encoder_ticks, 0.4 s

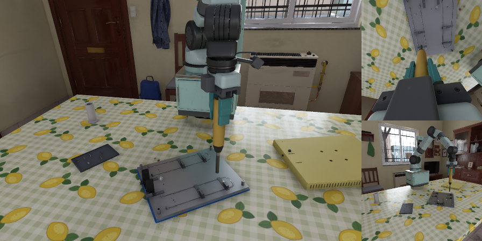R joints -34 33 -24 104 18 46 53, 457 99 1006, 0 0 -100, -80 -60 0, 31. Camera 1001 154 1282, -85 -25 -46, -26 96 -4
1663,2425,1773,3235,2254,2573,2656,31

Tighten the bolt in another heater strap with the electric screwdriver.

1633,2413,1775,3258,2252,2561,2685,0
